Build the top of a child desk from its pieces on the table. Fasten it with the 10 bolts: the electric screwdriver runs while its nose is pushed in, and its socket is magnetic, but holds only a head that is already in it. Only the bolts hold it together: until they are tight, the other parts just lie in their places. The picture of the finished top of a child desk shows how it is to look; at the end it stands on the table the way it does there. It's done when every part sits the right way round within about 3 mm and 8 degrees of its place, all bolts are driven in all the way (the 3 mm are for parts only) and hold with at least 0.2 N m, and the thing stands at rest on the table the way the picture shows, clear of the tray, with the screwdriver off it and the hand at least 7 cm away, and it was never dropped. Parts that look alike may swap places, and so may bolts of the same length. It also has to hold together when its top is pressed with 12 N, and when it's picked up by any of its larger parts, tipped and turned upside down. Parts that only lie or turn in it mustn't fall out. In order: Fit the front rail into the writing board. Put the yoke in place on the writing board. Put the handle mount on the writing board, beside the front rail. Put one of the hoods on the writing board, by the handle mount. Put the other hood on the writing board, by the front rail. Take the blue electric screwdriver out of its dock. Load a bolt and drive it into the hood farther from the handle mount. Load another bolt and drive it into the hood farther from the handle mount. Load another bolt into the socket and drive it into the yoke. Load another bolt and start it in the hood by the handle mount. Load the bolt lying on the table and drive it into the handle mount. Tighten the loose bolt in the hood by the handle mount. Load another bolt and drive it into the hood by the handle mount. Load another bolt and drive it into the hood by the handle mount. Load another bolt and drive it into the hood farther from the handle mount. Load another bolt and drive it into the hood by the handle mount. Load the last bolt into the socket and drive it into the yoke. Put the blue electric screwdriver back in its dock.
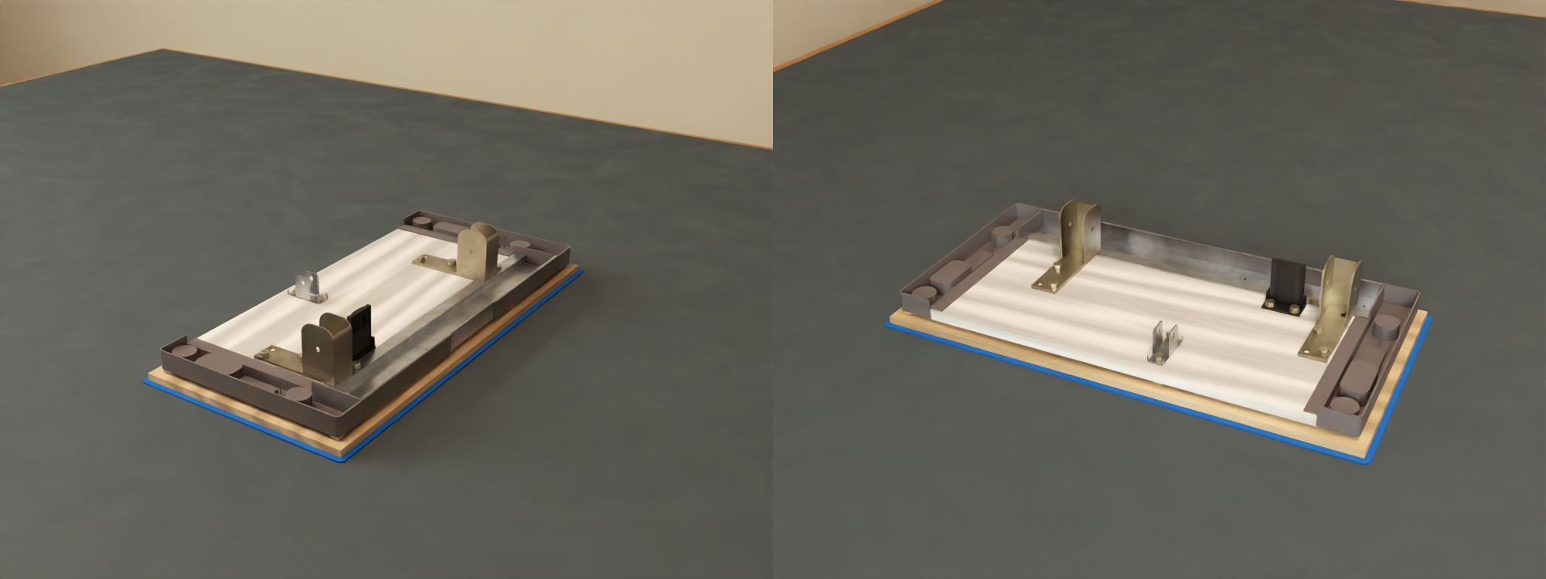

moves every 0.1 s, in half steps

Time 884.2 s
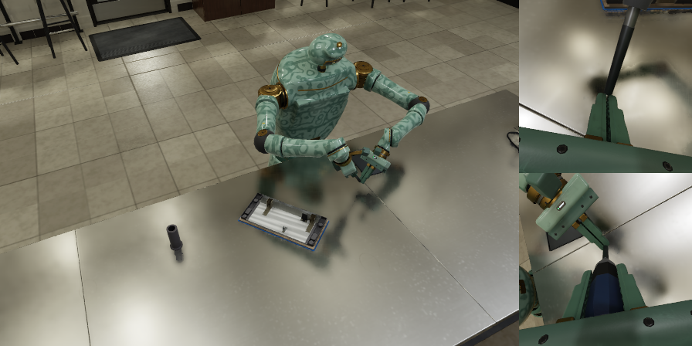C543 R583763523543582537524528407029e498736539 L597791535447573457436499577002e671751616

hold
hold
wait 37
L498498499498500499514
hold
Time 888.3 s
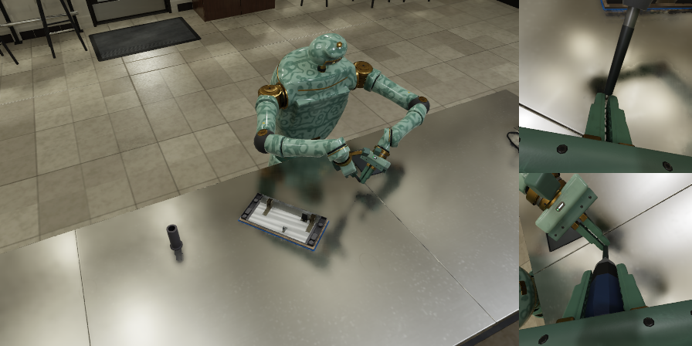C543 R583763524544582537524529407029e498735539 L597791535447573456436500577016e671751616

L499498502
hold
R497496501
R496494498 L501496503
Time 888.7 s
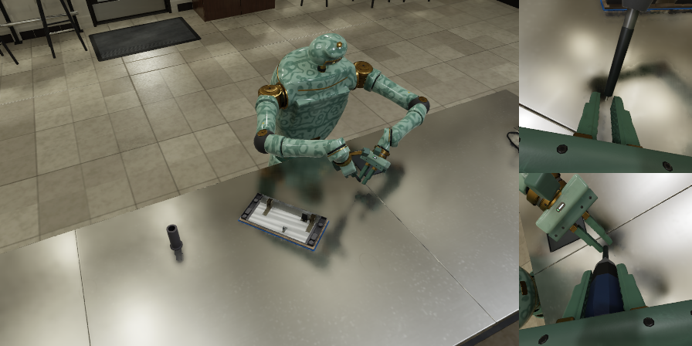C543 R583763524544582537524529407029e498736539 L597791535447573456436500577016e672751616

R493488497 L505490504
R485480495 L507484503503498499500
R474472495498502499500 L505482498506492496505
R460466497492502499500 L501480483514484489500
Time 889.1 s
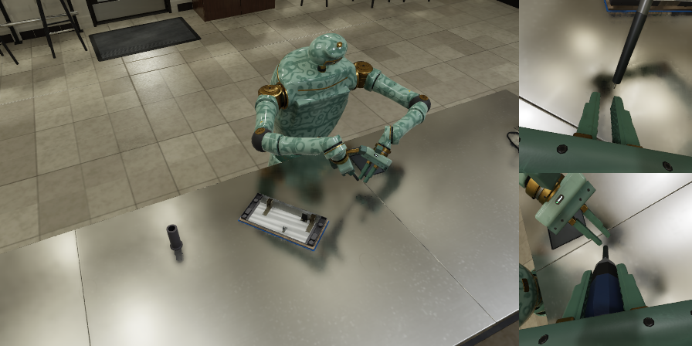C543 R579759522544582535523527407029e495734539 L598788535450575457433499574016e672749616

R445462501488504497500 L497478468521478483504
R432458505485504495500 L489480451528470477500
R427456507483504494500e420480521 L486482443531466475500
R426460508485504495500 L486482448529468476500
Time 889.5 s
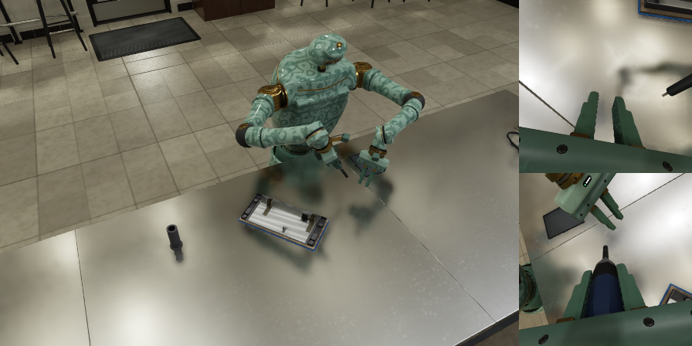C543 R564751523548584523521515403029e480731542 L596784524473590466418497557020e658736602

R425460510484506497500 L488484458522474479500
R423456511482506496500 L492488470516482485500
R423456509483504494500 L497492483509490491500
R426456508483504494500 L499496493504494495500
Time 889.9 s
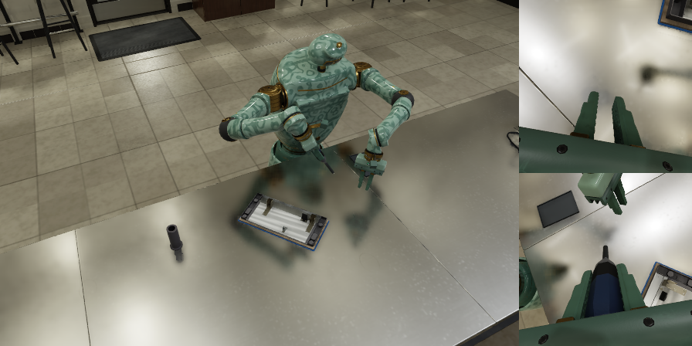C543 R550743524552585511517503402029e464729549 L595782518484595473412499547020e642730594

R429460507485504495500 L500498500501498498500
R436464506486504496500
R447468505488504497500
R463478503492502499500
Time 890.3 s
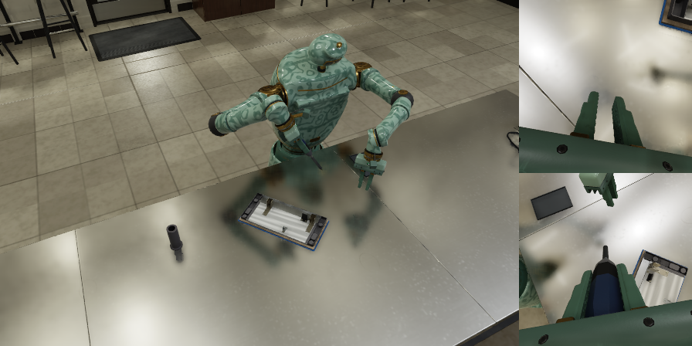C543 R535735526554584499513491401029e453728557 L595782518485595474411499546020e642729594

R479484504494500499500 L500500500
R490490502
hold
R499498502
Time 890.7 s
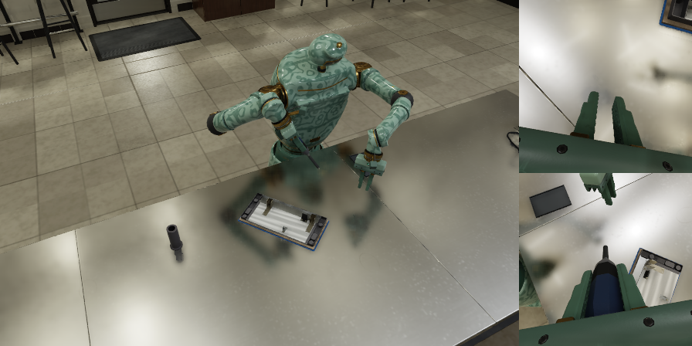C543 R533734526555584498514489402029e451728559 L595782518485595474411499546020e642729594

hold
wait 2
B500499500
B500493500
B500484500
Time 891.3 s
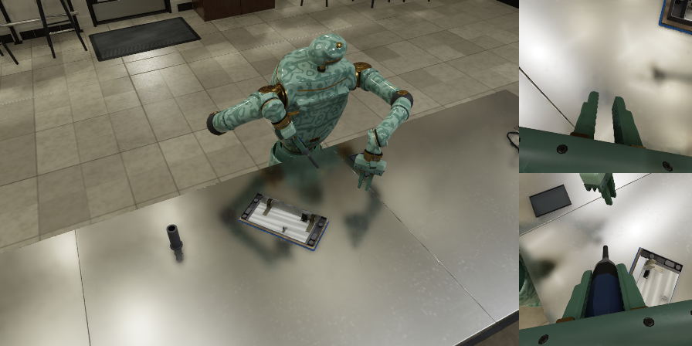C543 R532734525554584498514489402029e450728558 L594782518485595474411499546020e640729593

L496498500 B500476500
B500468500
B500461500
B500454500
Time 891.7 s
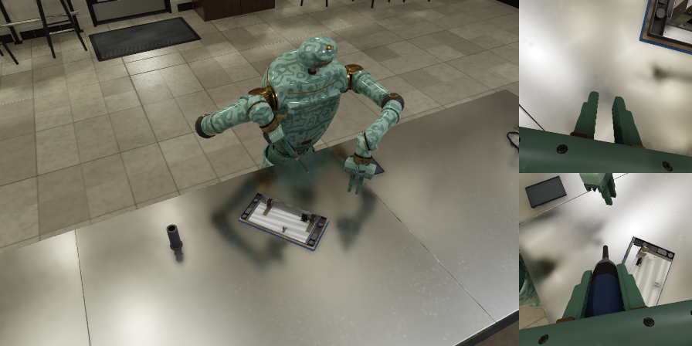C543 R520734520554584498514489402029e438728553 L582782512485595474411499546020e628729588

B500449499
B500445499
B500442500
B500441500
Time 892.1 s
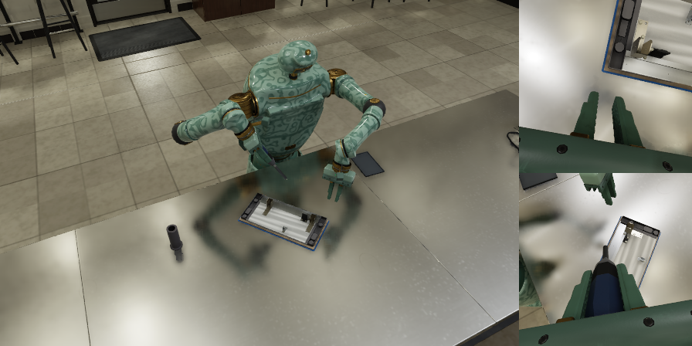C543 R498734510555584498513489402029e416728543 L559782502485595474412499547020e606729578

B500441500
B501442499
B501444499
B500448500
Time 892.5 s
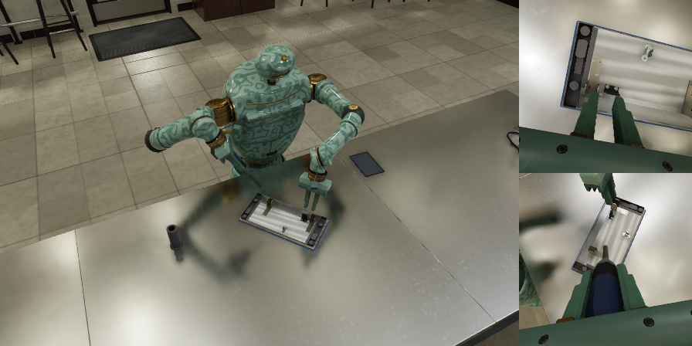C543 R477734500555584498513489402029e393728533 L539782492485595474412499547020e583729567

B500454500
B500460500
B500467500
B500474500
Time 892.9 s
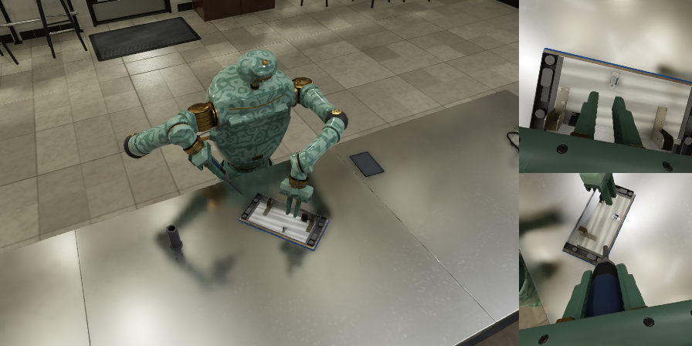C543 R458734492555584498513489402029e376728525 L520782484485595474412499547020e567729560

B500483500
B500492500
hold
hold
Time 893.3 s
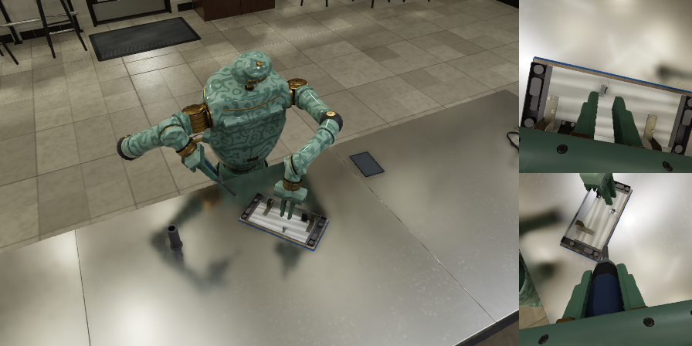C543 R454734490555584498513489402029e372728523 L516782482485595474412499547020e562729558

hold
hold
hold
hold
hold
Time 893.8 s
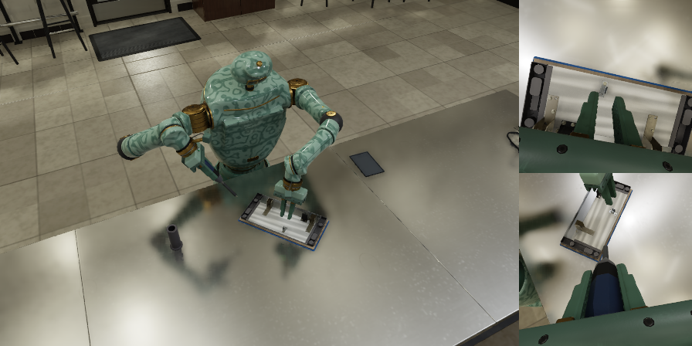C543 R454734490555584498513489402029e372728523 L516782482485595474412499547020e563729558

hold
hold
hold
hold
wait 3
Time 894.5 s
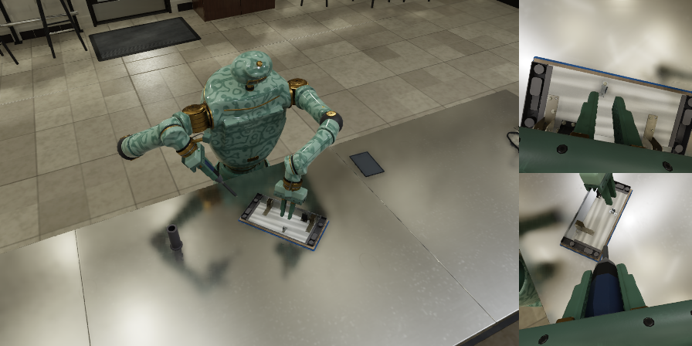C543 R454734490555584498513489402029e372728523 L516782482485595474412499547020e563729558

hold
hold
hold
hold
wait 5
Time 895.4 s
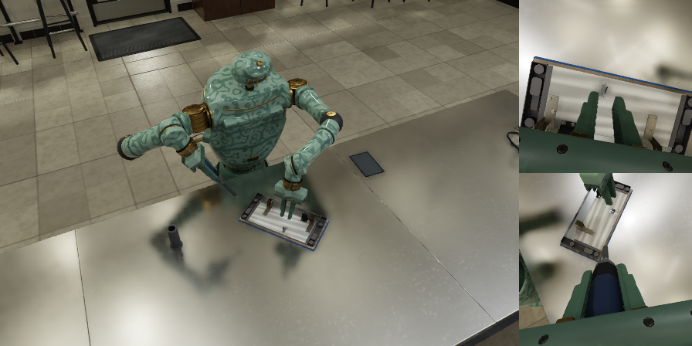C543 R454734490555584498513489402029e372728523 L516782482485595474412499547020e563729558

hold
hold
hold
hold
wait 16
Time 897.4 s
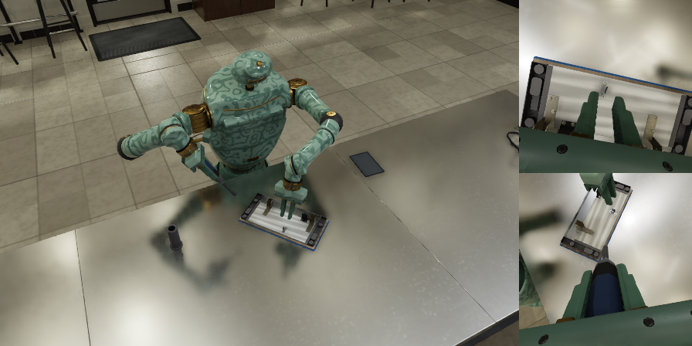C543 R454734490555584498513489402029e372728523 L516782482485595474412499547020e563729558

hold
hold
hold
hold
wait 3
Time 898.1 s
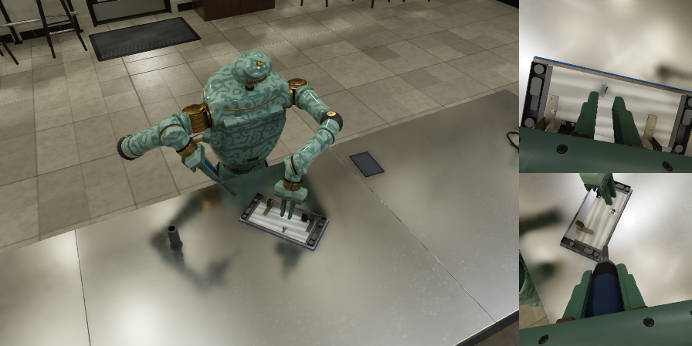C543 R454734490555584498513489402029e372728523 L516782482485595474412499547020e563729558

hold
hold
hold
hold
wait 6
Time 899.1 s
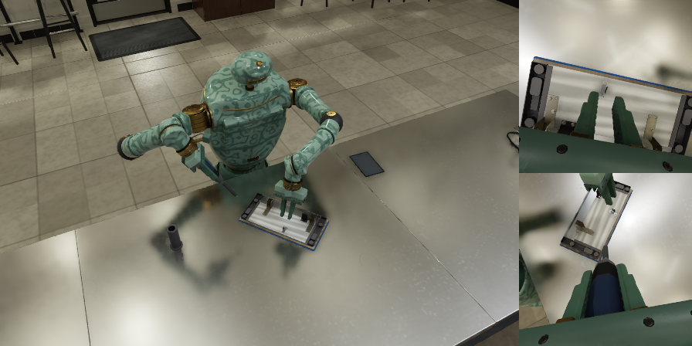C543 R454734490555584498513489402029e372728523 L516782482485595474412499547020e563729558

hold
hold
hold
hold
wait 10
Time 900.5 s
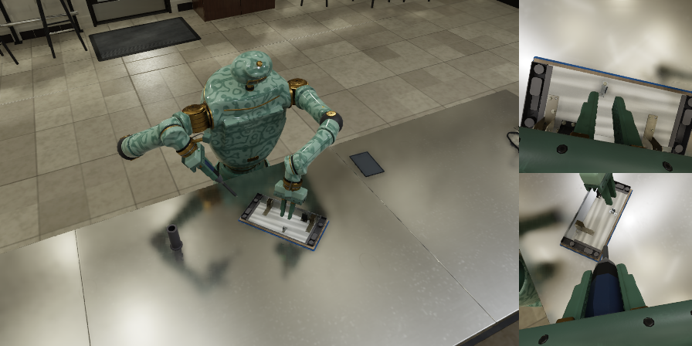C543 R454734490555584498513489402029e372728523 L516782482485595474412499547020e563729558

hold
hold
hold
hold
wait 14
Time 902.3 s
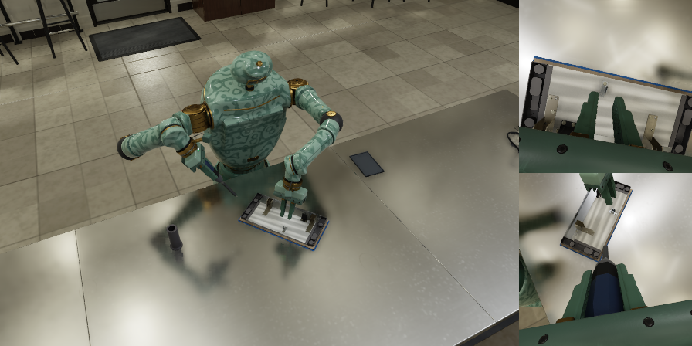C543 R454734490555584498513489402029e372728523 L516782482485595474412499547020e563729558

hold
hold
hold
hold
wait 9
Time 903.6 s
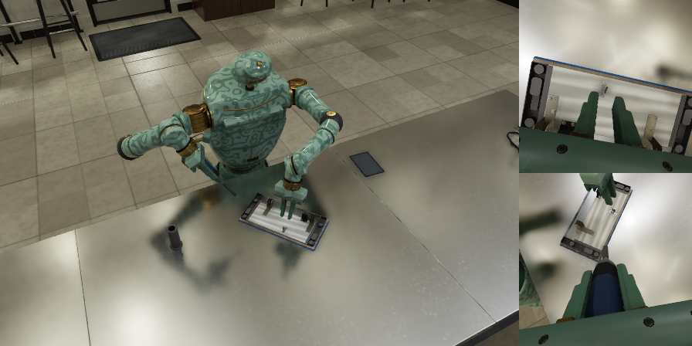C543 R454734490555584498513489402029e372728523 L516782482485595474412499547020e563729558

hold
hold
hold
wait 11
L499504502500500500504
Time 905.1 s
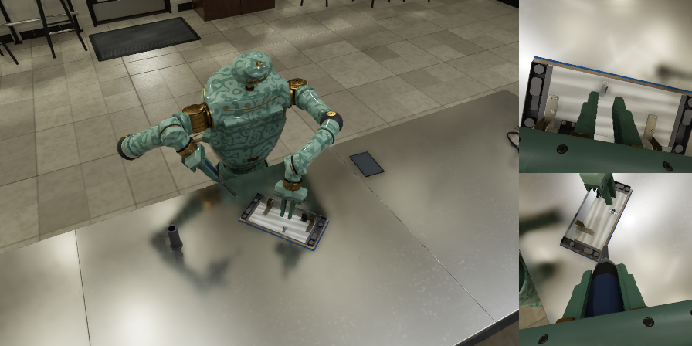C543 R454734490555584498513489402029e372728523 L516782482485595474412499547020e563729558

L499514502
L500526500
L500538500498500499500
L500542500
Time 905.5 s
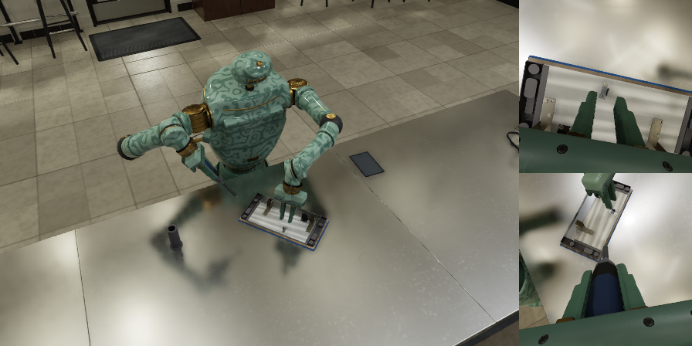C543 R454734490555584498513489402029e372728523 L516788482486595474412500547024e563733558

L500540500
L497532501498500499503
L497526501
L499520502500500500495
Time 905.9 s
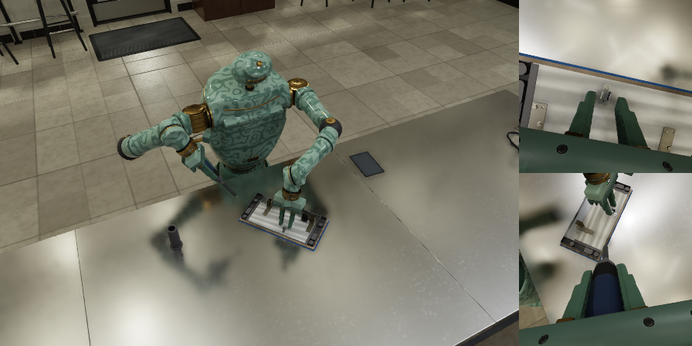C543 R454734490555584498513489402029e372728523 L515795482486595473412500547027e562737557

L500512500
L499506502
hold
L501498503
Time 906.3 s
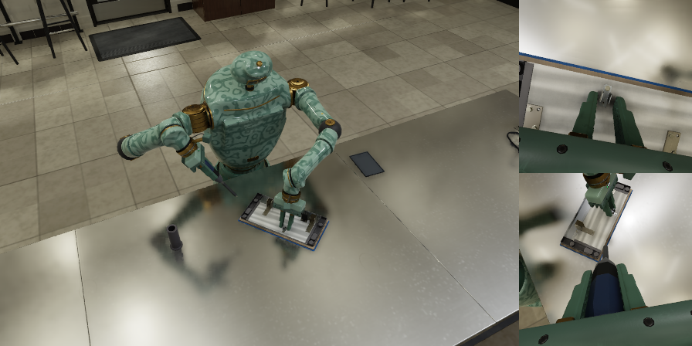C543 R454734490555584498513489402029e372728523 L515798482486595473412500547022e562738557

hold
hold
hold
hold
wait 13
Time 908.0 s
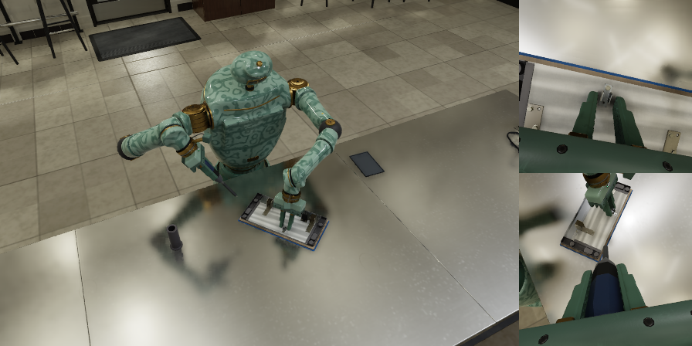C543 R454734490555584498513489402029e372728523 L515797482486595473412500547022e562738557

hold
hold
hold
hold
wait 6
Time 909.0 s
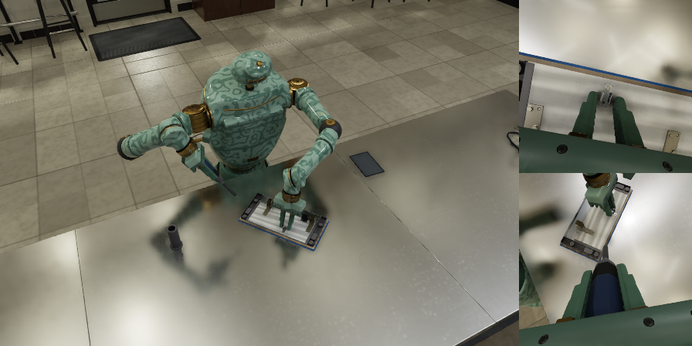C543 R454734490555584498513489402029e372728523 L515797482486595473412500547022e562738557

hold
hold
hold
hold
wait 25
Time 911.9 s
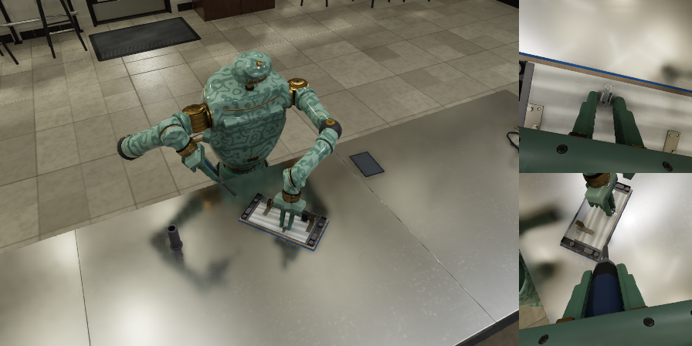C543 R454734490555584498513489402029e372728523 L515797482486595473412500547022e562738557

hold
hold
hold
hold
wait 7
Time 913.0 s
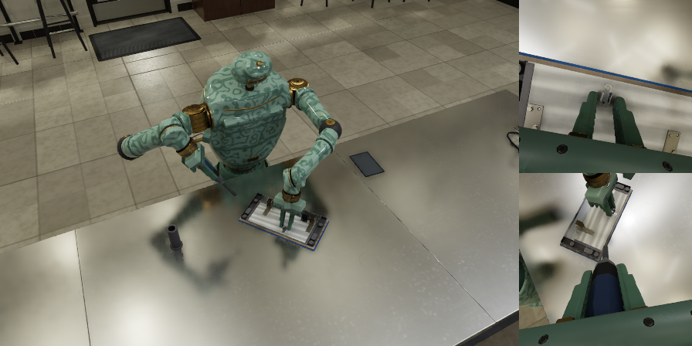C543 R454734490555584498513489402029e372728523 L515797482486595473412500547022e562738557

hold
hold
hold
hold
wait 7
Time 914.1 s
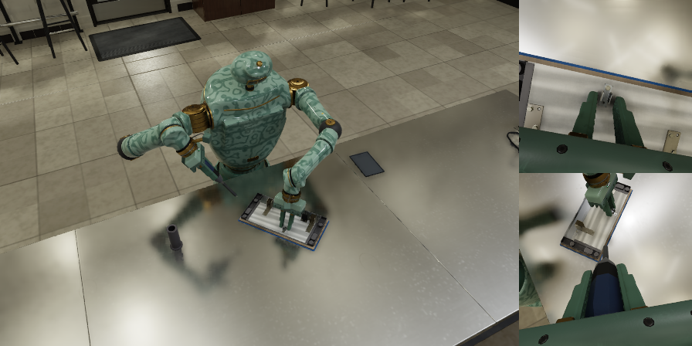C543 R454734490555584498513489402029e372728523 L515797482486595473412500547022e562738557

hold
hold
hold
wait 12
L499498502500500500494
